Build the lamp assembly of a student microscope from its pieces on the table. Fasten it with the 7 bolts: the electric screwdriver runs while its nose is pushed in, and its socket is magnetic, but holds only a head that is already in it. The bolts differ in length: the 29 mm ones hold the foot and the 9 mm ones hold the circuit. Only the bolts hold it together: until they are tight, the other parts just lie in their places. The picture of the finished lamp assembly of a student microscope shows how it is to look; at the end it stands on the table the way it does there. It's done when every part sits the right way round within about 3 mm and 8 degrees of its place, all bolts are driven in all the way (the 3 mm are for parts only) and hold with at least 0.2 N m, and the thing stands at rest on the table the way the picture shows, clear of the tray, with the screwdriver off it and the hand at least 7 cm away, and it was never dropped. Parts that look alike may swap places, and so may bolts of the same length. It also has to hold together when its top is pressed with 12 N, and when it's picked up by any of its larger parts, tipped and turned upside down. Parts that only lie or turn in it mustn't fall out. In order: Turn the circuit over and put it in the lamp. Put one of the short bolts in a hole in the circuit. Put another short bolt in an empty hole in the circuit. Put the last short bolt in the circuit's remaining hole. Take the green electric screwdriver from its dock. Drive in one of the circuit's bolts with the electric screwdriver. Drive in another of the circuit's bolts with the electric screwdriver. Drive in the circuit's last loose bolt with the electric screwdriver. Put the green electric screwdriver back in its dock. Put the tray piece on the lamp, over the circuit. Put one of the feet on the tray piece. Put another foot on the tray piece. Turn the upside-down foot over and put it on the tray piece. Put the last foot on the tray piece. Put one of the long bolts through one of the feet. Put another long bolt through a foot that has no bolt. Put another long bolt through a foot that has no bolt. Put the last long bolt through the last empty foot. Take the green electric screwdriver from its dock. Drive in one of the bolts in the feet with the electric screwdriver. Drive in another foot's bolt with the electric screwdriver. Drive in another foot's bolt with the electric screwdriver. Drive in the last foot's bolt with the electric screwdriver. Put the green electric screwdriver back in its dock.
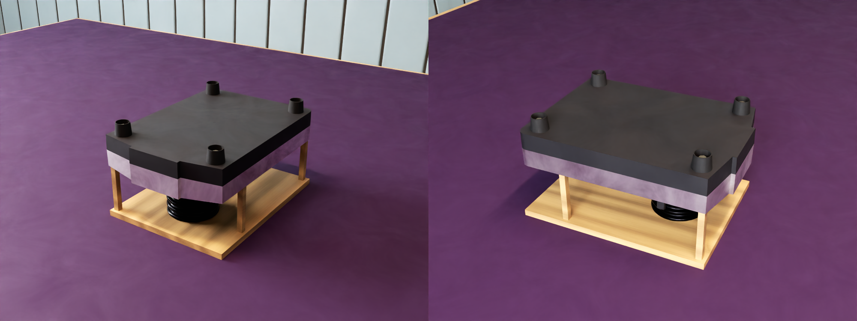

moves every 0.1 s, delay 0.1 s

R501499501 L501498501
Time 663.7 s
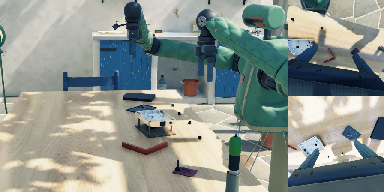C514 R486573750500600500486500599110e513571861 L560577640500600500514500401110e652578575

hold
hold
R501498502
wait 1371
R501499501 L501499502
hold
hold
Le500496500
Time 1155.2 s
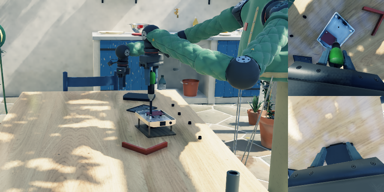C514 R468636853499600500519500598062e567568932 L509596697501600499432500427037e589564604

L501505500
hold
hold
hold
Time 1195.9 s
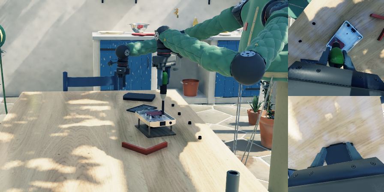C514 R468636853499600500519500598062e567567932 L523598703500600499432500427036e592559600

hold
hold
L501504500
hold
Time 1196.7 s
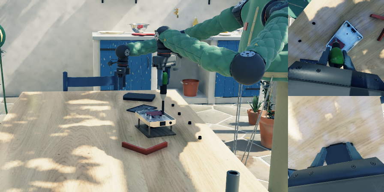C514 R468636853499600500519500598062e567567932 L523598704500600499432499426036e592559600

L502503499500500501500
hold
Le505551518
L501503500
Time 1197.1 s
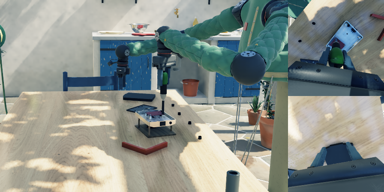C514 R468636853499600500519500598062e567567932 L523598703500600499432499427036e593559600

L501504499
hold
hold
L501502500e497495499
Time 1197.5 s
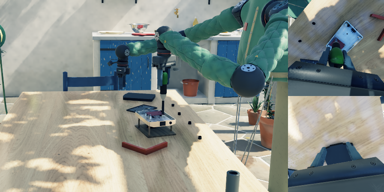C514 R468636853499600500519500598062e567567932 L523598703500600500432500427036e594571604

L501500500e496489497
L501497500e496489498
L501496500
L502495500
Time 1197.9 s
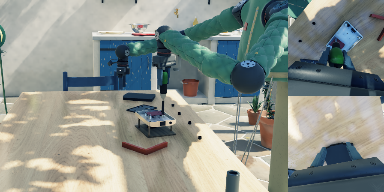C514 R468636853499600500519500598062e567567932 L523597703500600499432499427036e593567602

L502494499
L501493499
hold
hold
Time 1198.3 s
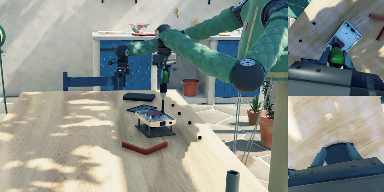C514 R468636853499600500519500598062e567567932 L523596703499600499432499427036e593566602

hold
hold
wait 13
L501497499
L501494499
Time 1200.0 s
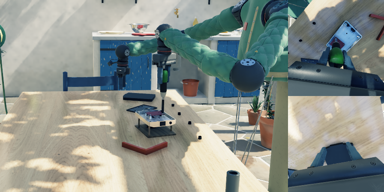C514 R468636853499600500519500598062e567567932 L523596704499600499432499427036e593566602

L502490499e495492499
L503486497e495482495
L503482492e499477492
L505482483
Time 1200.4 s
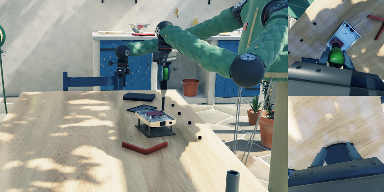C514 R468636853499600500519500598062e567567932 L523591703499600499432499427036e592562601

L509484472
L513488462
L514491457
L514493455
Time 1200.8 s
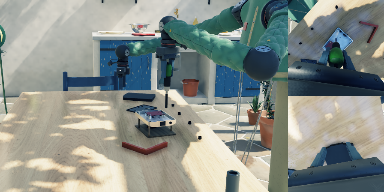C514 R468636853499600500519500598062e567567932 L527586689499600499432499427036e602554593

L514493454
L515494453
L515493451
L515493451
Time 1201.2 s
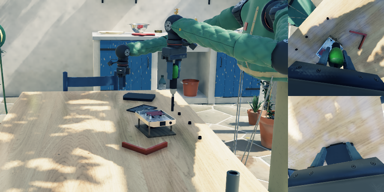C514 R468636853499600500519500598062e567567932 L532584669499600500432499427036e621547583

L515494450
L515496452
L516496451
L516496451
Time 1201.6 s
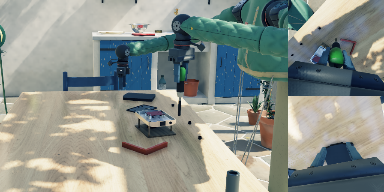C514 R468636853499600500519500598062e567567932 L538583646499600500432499427036e641537577

L515496452
L514496452
L514495451
L515495450
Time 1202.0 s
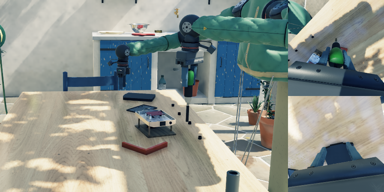C514 R468636853499600500519500598062e567567932 L543582624500600500432500427036e658528575

L516495450
L516497452
L515497452
L515497454
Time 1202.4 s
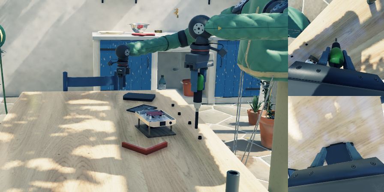C514 R468636852499600500519500598062e567567931 L549581601500600500432500427036e672519575

L516498453
L516498453e510497502
L515498453
L515498453
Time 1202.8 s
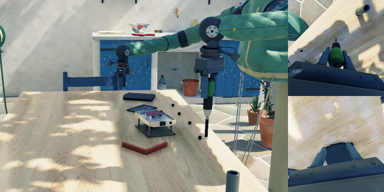C514 R468636852499600500519500598062e567568931 L555582580500600500432500427036e681513577

L516498453
L515499453
L516500453
L516501454
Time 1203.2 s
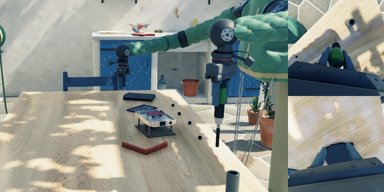C514 R468636852499600500519500598062e567568932 L561582558500600500432500427036e685510578

L515502454
L513503458
L512505463
L509509474
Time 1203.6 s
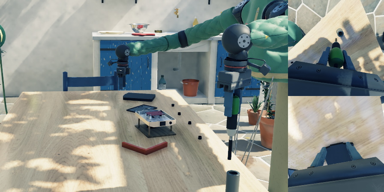C514 R468636852499600500519500598062e567568932 L566585537500600500432500427036e685509578

L506513484
L503518493
L501522498
L500524500
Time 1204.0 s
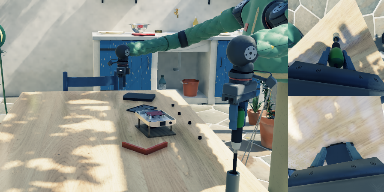C514 R468636852499600500519500598062e567568932 L568593531500600500432500427036e684511577

L500525501
L500525502
L500521502
L501518501
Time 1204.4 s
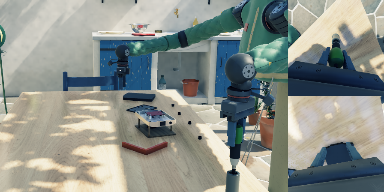C514 R468636852499600500519500598062e567568932 L567605530500600500432500427036e681513577

L502513501
L502508501
L501504501
L500502501
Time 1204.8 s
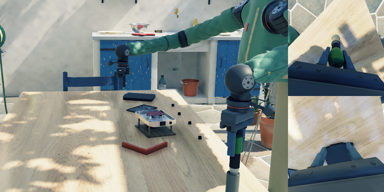C514 R468636852499600500519500598062e567568932 L568612530500600500432500427036e679515576

L500500501
L501499501
hold
hold
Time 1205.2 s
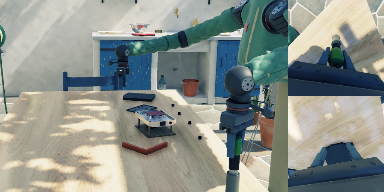C514 R468636853499600500519500598062e567568932 L568613531500600500432500427036e679515576

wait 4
L501498500499500500523
hold
hold
L501498502500500500500
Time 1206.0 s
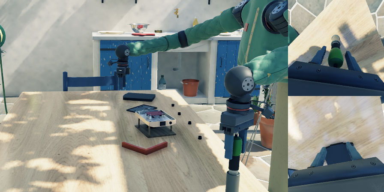C514 R468636852499600500519500598062e567568932 L568613530500600500432500427059e679515576

hold
L501494502
L501489501
L501481501
L501475501
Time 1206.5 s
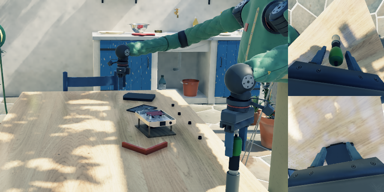C514 R468636852499600500519500598062e567568932 L568610530500600500432500427059e679515576

L501468501
L501465501
L501467501
L500471501e499505499
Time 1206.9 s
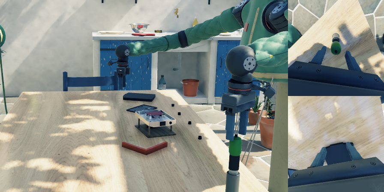C514 R468636853499600500519500598062e567568932 L568597530500600500432500427059e682512577

L500478501
L500485501
hold
L501496502
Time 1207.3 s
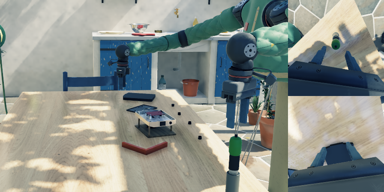C514 R468636852499600500519500598062e567568931 L567589530500600500432500427059e684511577

hold
L501498501
hold
hold
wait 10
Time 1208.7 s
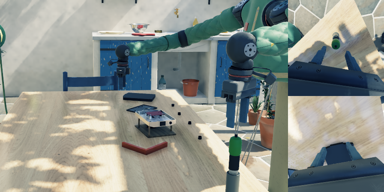C514 R468636852499600500519500598062e567568931 L567589530500600500432500427059e684511577

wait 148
R500501501
R500504501
R501509501
R501513500
R501517500
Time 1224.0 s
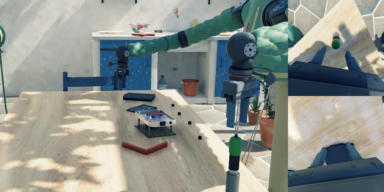C514 R468638853499600500519500598062e567569931 L567589530500600500432500427059e684511577

R502518501
R502516501
R501512501
R501509501
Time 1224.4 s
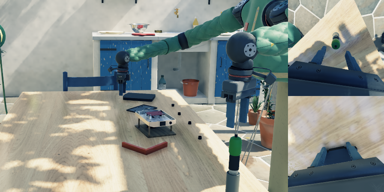C514 R468646852500600500519500598062e567572930 L567589530500600500432500427059e684511577

R502506501
R503503501
R503501501
R503500501
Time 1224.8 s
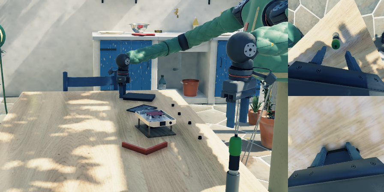C514 R469649852499600500519500598062e568573929 L567589530500600500432500427059e684511577

hold
hold
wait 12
R501499500500501500460
R501499500500501500460
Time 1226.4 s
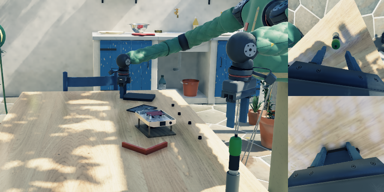C514 R469649852499600500519500598062e568573930 L567589530500600500432500427059e684511577

R501499501500500500460
R501499501500499500460
R501499501500500500490
R501499501500500500490
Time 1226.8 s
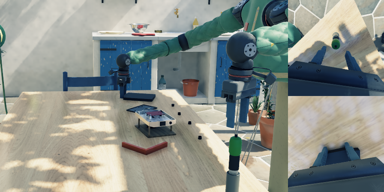C514 R469649852499600500520500598054e568573929 L567589530500600500432500427059e684511577

R501499501500500500490
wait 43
R500497501
R500494501
R501490501
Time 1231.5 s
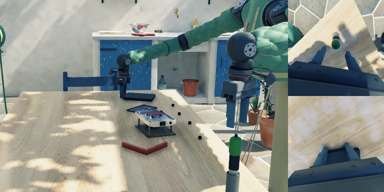C514 R469649852499600500520500598053e568573930 L567589530500600500432500427059e684511577

R502487500e495495499
R502484495499501500500
R503481489499502500500
R507480480500504499500
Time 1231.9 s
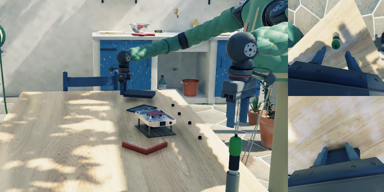C514 R470643850499600500521500598053e567571931 L568589530500600500432500427059e684511577

R510480472500507499500
R511481464500509500500
R513482460500509500500
R515483456500509499500
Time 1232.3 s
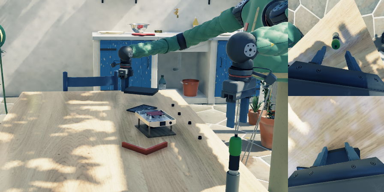C514 R473635836499600500532500595053e564572927 L567589530500600500432500427059e684512577

R514485458500509499500e481508477
R514486456499510500500
R514487457499510500500
R514488458500509500500
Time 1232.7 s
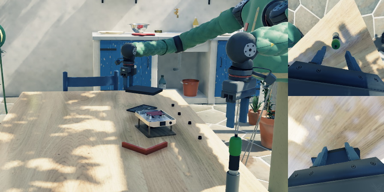C514 R479629817499600500546500589053e557575919 L567589530500600500432500427059e684511577

R514489458500509499500
R514490457500509499500
R514490457499509500500e482510467
R514491457499509500500
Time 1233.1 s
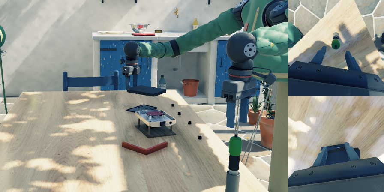C514 R484625797500600501558500582053e550581907 L567589530500600500432500427059e684511577

R515491455499510500500
R515492454500510500500
R515493453500510500500
R515494452499510500500e483508456
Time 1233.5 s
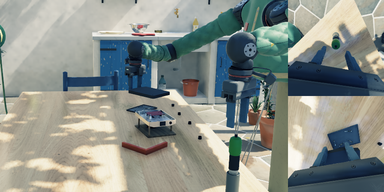C514 R489622776499600501570500572053e543586892 L568589530500600500432500427059e684511577

R515496454499510500500e479494461
R515496453499511500500e480495458
R515497455500510499500
R516499453499510499500
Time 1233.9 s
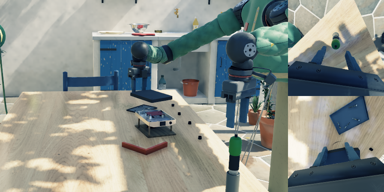C514 R495621755499600501581500559053e535586876 L567589530500600500432500427059e684511577

R516501454499510500500e494511452
R515502455500510500500
R514502456500510500500
R513504460499509500500
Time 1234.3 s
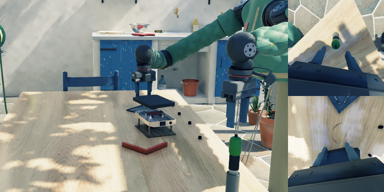C514 R501622734500600501589499546053e531591856 L567589530500600500432500427059e684511577

R511503468499507501500e500506465
R508502478499505500500
R505500487499503500500
R503500495
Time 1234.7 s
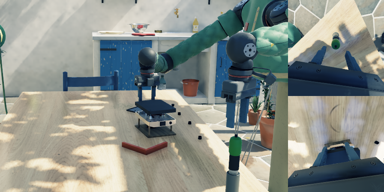C514 R504624721500600501593500536053e531595842 L567589530500600500432500427059e684511577

hold
hold
hold
hold
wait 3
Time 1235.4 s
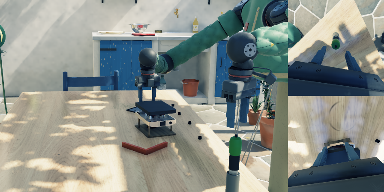C514 R505624720500600501593500536053e531595840 L567589530500600500432500427059e684511577

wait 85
R501500501
R501502500
R501505500
R501508500
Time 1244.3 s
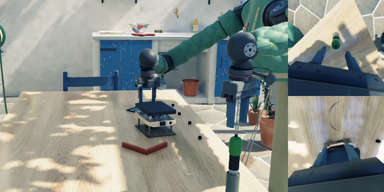C514 R504625720500600501593500536053e532595840 L567589530500600500432500427059e684511577

R501509500500501500500
R501508500
R501506500
R501504501499500500500
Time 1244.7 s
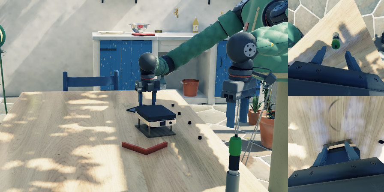C514 R505630719500600501594500535053e533597840 L567589530500600500432500427059e684511577

R501502501
R500501501
R500500501
R501500501
